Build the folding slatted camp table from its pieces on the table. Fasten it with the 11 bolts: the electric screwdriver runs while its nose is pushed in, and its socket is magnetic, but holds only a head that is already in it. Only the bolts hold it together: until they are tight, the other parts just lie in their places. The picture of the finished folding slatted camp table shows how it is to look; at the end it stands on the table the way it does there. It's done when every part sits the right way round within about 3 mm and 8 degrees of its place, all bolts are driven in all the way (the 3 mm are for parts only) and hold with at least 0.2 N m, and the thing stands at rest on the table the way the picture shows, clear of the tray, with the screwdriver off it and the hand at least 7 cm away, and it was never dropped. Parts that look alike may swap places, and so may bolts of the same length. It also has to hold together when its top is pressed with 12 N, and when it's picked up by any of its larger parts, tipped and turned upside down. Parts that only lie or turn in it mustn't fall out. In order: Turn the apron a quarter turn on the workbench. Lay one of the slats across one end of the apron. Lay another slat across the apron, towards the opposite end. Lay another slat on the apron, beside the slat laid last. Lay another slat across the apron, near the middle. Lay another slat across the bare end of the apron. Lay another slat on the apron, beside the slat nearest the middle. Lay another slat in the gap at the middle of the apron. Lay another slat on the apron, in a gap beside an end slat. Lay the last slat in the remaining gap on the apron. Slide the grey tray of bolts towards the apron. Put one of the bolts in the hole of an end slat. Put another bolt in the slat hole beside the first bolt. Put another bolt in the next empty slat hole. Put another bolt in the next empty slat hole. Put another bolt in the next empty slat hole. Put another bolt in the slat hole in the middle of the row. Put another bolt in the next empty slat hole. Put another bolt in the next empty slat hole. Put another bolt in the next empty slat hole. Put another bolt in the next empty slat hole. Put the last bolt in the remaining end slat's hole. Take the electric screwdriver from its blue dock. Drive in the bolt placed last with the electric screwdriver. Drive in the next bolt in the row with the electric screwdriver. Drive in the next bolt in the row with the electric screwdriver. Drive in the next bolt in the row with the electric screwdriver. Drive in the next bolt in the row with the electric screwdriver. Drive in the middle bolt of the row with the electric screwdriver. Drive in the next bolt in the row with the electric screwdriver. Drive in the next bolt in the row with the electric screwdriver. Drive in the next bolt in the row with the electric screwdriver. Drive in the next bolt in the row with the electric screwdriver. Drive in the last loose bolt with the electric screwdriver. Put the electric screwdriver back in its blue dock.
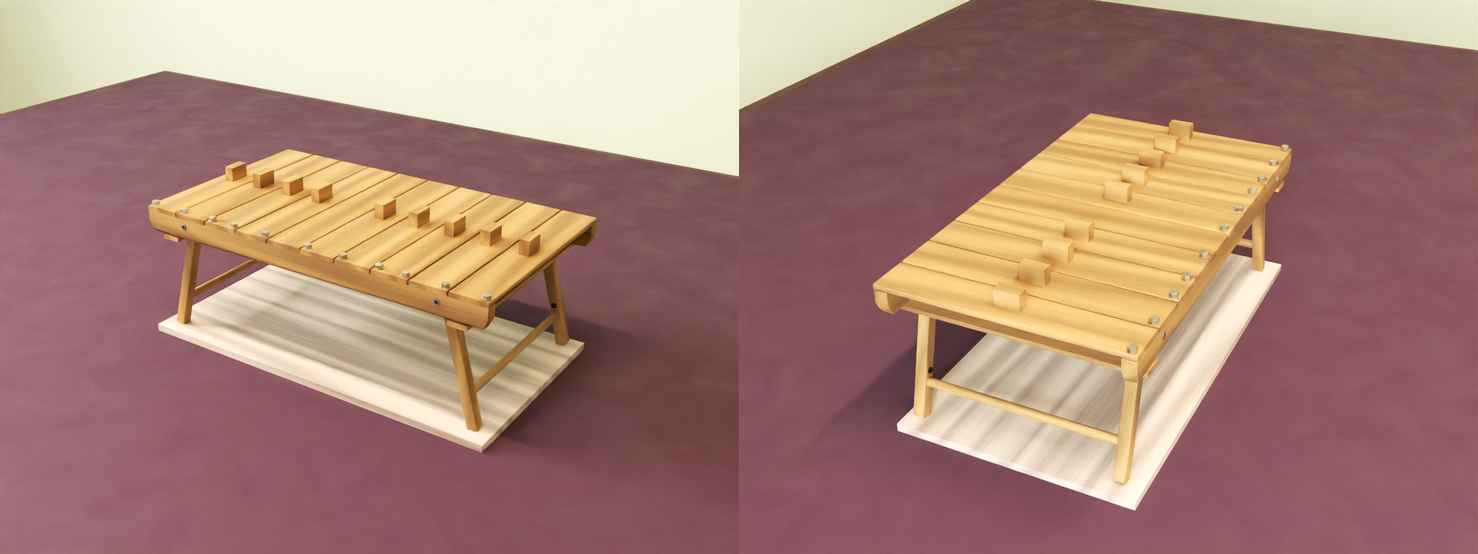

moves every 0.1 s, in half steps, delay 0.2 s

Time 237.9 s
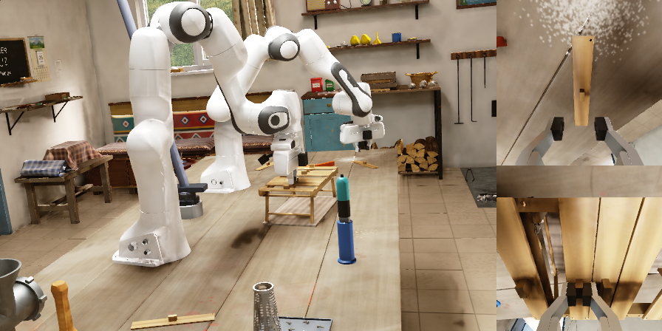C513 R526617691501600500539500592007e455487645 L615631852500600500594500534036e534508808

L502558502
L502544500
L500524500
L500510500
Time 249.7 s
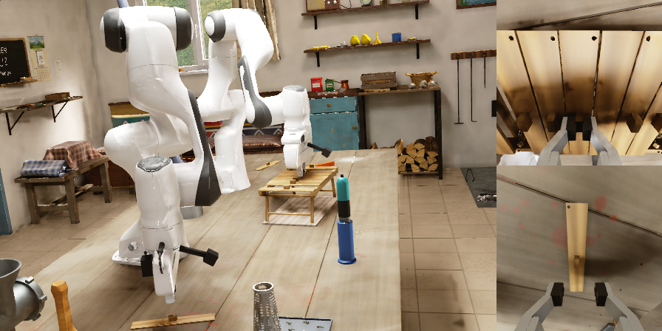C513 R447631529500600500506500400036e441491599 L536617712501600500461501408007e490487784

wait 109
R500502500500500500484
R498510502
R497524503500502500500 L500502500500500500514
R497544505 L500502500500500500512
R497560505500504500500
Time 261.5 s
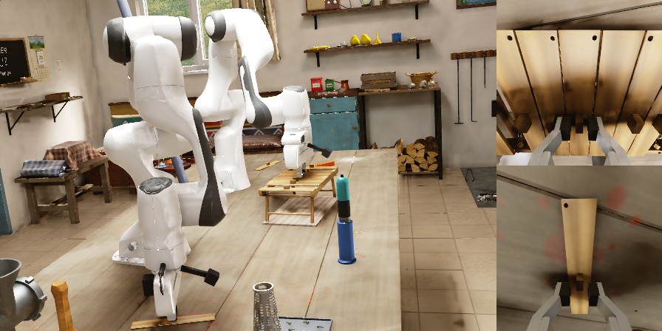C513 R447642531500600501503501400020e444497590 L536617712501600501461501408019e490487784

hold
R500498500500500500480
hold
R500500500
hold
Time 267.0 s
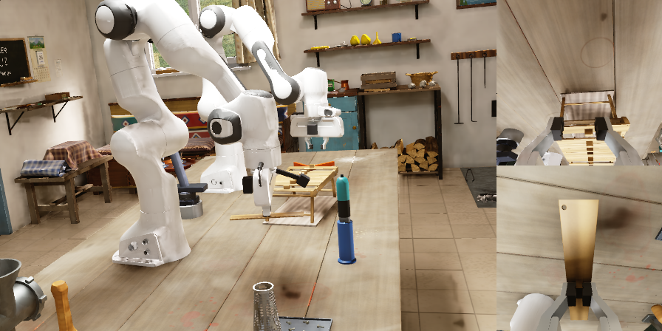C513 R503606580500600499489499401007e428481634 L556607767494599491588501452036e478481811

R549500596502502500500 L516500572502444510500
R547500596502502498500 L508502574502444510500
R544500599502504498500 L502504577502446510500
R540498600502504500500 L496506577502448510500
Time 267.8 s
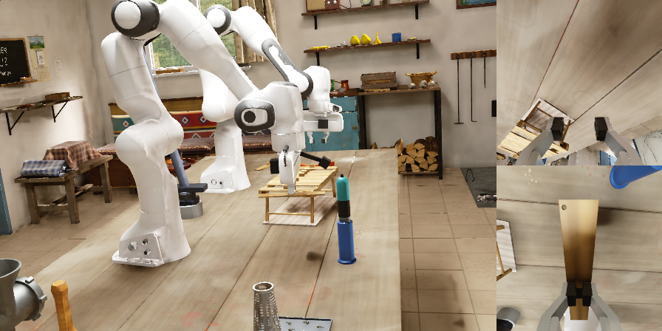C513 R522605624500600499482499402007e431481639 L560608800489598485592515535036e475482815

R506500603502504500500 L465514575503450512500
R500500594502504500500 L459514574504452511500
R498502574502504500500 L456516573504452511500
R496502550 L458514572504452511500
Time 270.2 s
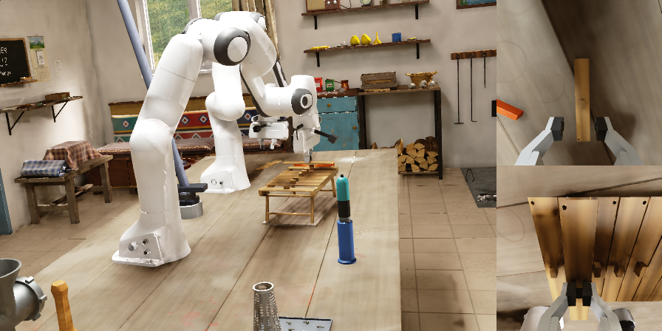C513 R544610733500600499461499408007e478502654 L511627889480594472420501560036e495488832

hold
hold
hold
hold
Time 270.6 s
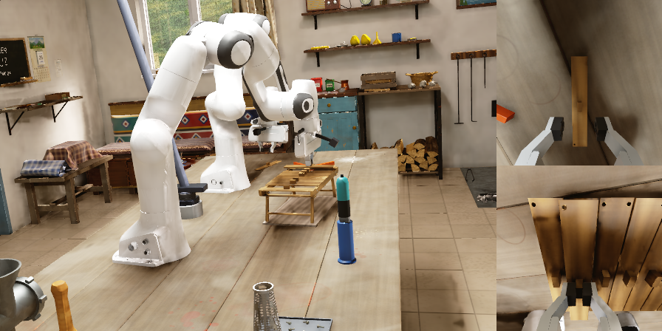C513 R545613734500600500461500408007e480503654 L511630890480594472419500559036e499490834

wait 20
R500504498
R499508496
R499512496
R502510498
R502508500
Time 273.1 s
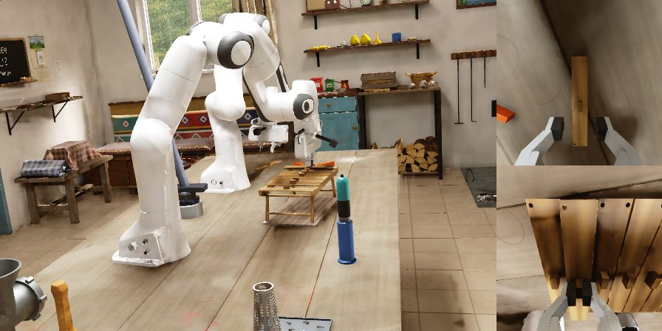C513 R545614734500600500461500408007e480503654 L511630890480594472419500559036e499489834

R500506500
R498508500
R500508500
R500506500
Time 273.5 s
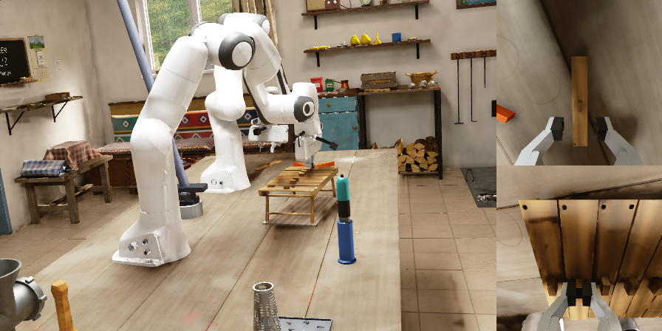C513 R545616734500600500461500408007e481504655 L511630890480594472419500559036e499489834

hold
hold
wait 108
L500502500500500500484
R500502498 L500514500
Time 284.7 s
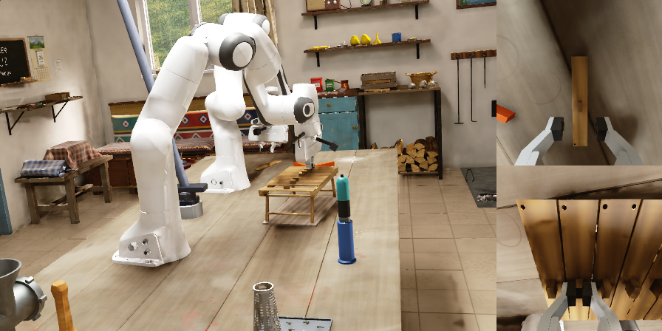C513 R545616734500600500461500408007e481504655 L511630890480594472419500559036e499489834

R500500498500500500514 L500530502
R500500498500500500512 L501550504500498500500
R500500500 L499560504
L498552500
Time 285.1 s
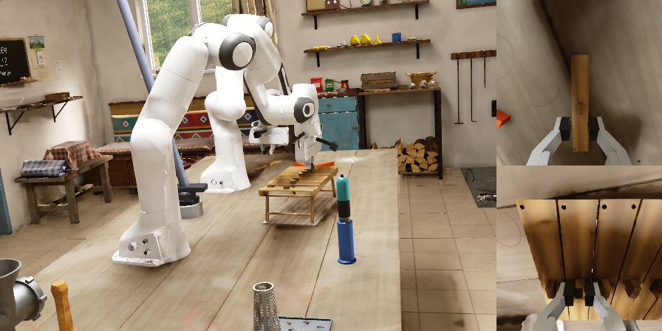C513 R545617733500600500461500408019e481504655 L511634890480594472419500559020e502491835

L500534500
L502516502
L500506500
hold
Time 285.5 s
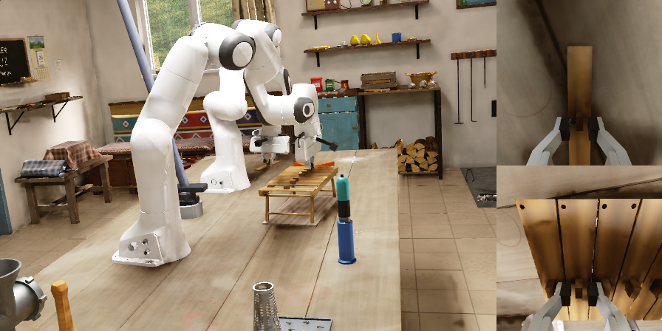C513 R545617734500600500461500408019e481504655 L511643891480594472419500558020e510498840

L498498498500500500480
L500500500
L500500500
hold
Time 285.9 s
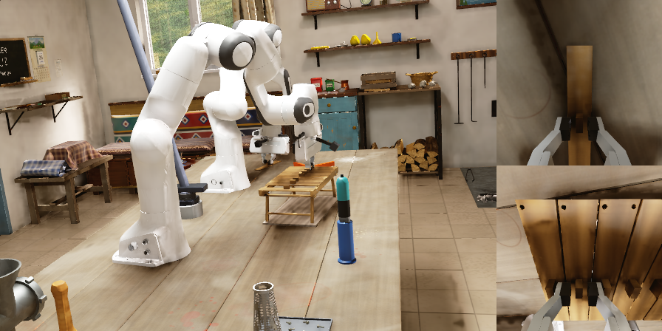C513 R545616734500600500461500408019e481504655 L511643891480594472419500558011e511498841

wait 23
R500496500 L500496500
R500484498 L502484500
R498470492 L507468496502502500500
R497456478 L519448486502506500500
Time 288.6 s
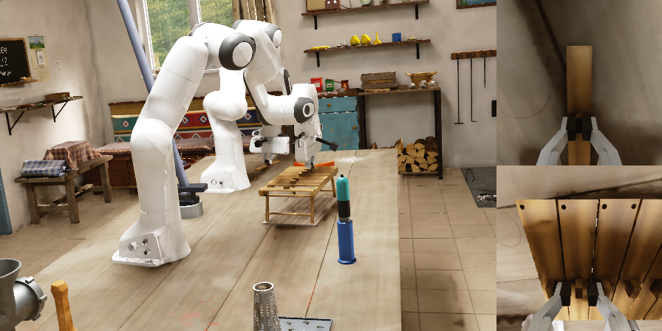C513 R545616733500600500461500408019e481504655 L511643891480594472419500558007e511498841

R497454458 L535436472500510498500
R495462429 L554434458500514498500
R492474408 L567436449502516498500
R491478400 L572438446502518498500
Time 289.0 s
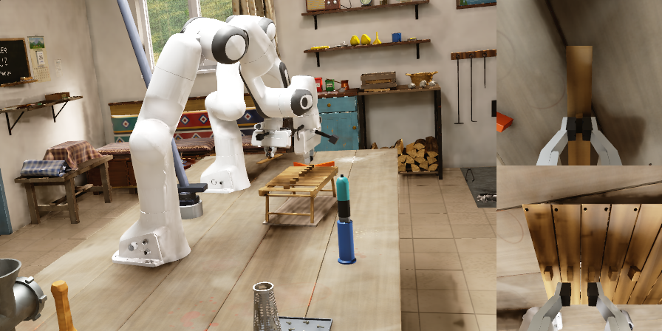C513 R544608729501600500461500408019e476499651 L515634888480594474421501562007e503491834

R488478398 L572440444501520496500
R490478398 L571442440500520498500
R490478398 L566446435500518498500
R492478397 L562452427500518498500
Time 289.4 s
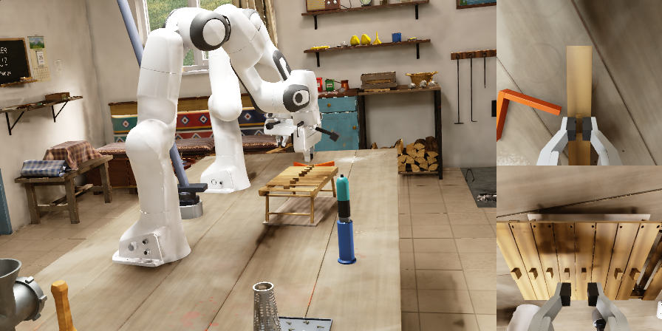C513 R543603709501600500461501408019e464490645 L529621876479595478430501571007e490485825

R494476397 L556458418500518498500
R494476397 L549466412500518498500
R492476395 L539472408500516498500
R489478394 L530482403500514498500
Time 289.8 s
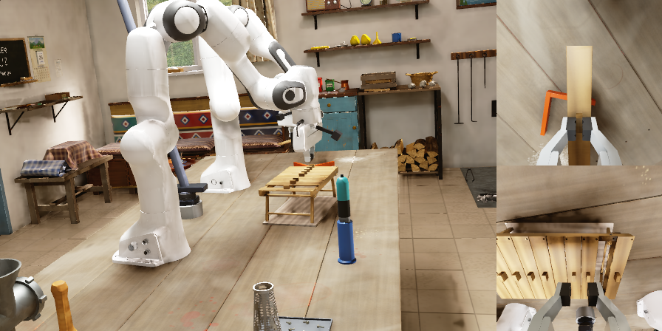C513 R541599687500600500461501408019e451485643 L543610861477596482440501580007e480482820

R490478396 L525488396500512498500
R490478398 L518494394500512498500
R491476400 L514496395500512498500
R490478398 L512500395500512500500
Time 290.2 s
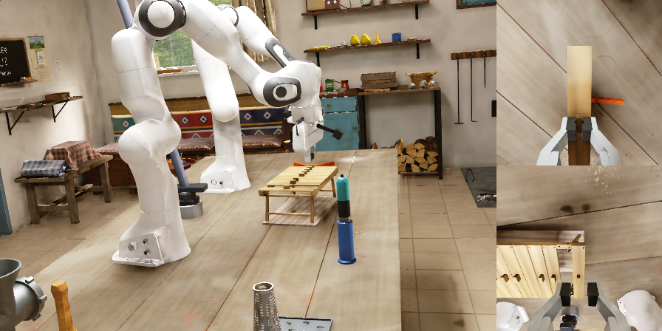C513 R539594665500600501461501408019e439482643 L550606841476596485449501586007e474482817

R490478398 L510502394498512500500
R490478398 L510502394498510498500
R491476400 L512500393500510498500
R493478399 L511500391500512500500
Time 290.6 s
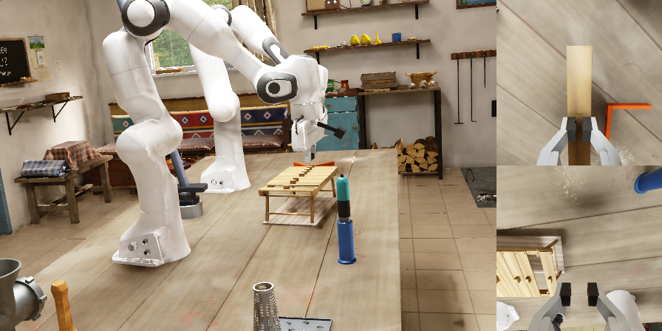C513 R537589644500600501461501408019e432482642 L552606818475596488456500590007e473481814

R491480402e494500499 L511500391498512500500
R492480408 L507500392498512500500
R491482422 L502500393498512500500
R495490446 L495500393500512500500
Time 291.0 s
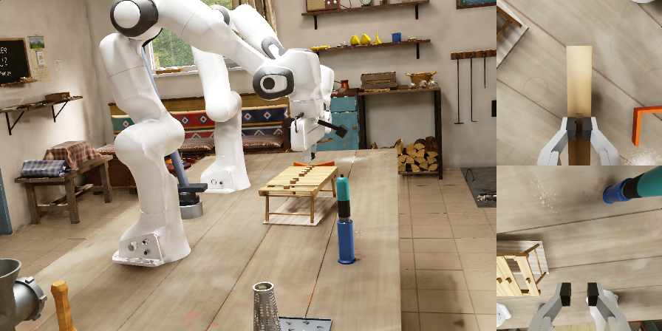C513 R535585623500600501461501408019e429482641 L555605796475596491464500593007e475481811

R498494470 L487500392500514498500
R501498487 L475502393498516500500
L466502397498518500500
L457502403498518500500
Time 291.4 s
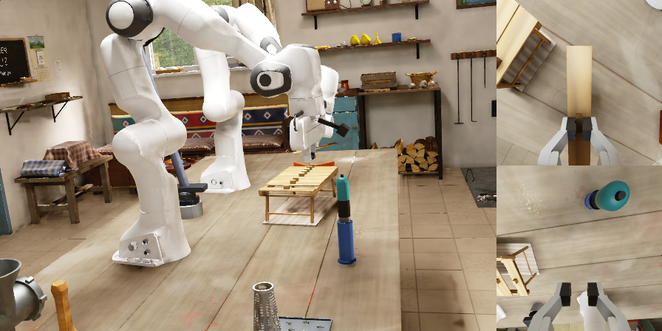C513 R534582611500600501461501408019e429481640 L554605776474596493471499596007e479482807

L449500407498518500500
L442498410498520502500
L438500411500520502500
L440502413500520502500
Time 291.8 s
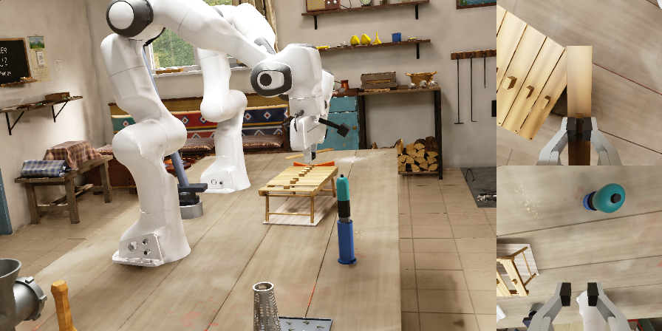C513 R534582610500600500461500408019e429481640 L545605752473596497486499599007e479482803

L444504410498522502500
L451502404498522502500
L458502401499522504500
L468504398499522504500
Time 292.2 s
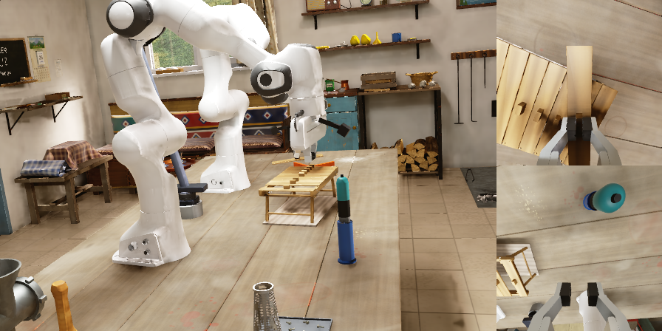C513 R534582610500600500461500408019e429481640 L532606734472596502501498600007e480482798

L478506396499524504500
L486506395499524504500
L489506394499522504500
L492504395497522505500
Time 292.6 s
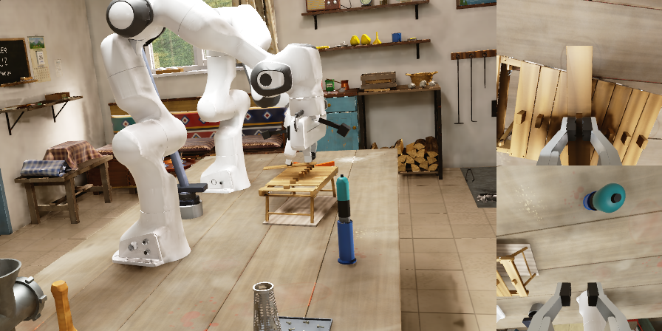C513 R534582610500600500461500408019e429481640 L525606713470595507518498598007e488485789

L494506405497520505500
L498514425498516502500
L499524447498510502500
L500530473498506502500
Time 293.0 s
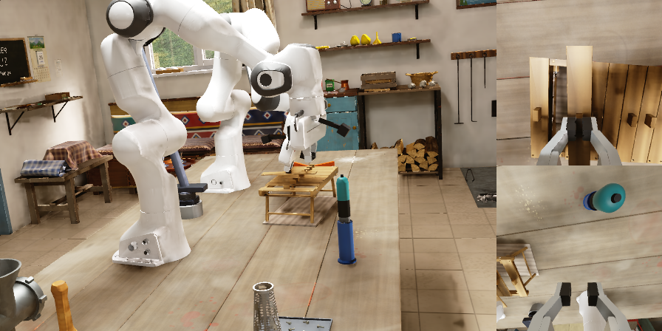C513 R534582610500600500461500408019e429481640 L523607691469594512534499594007e498493776

L502526489498502500500
L502514498
hold
hold
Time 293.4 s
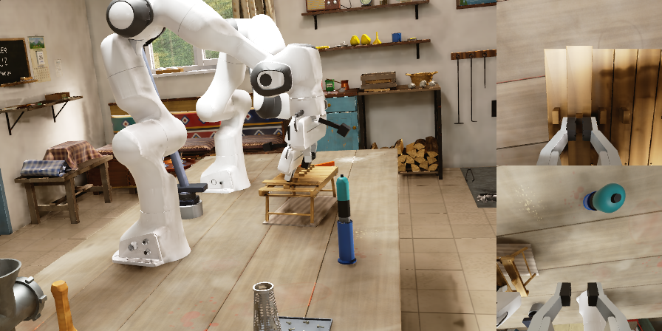C513 R534582610500600500461500408019e429481640 L523612684468594514539500592007e502498770

hold
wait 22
L500502500
L498504502
L498508502498500502500
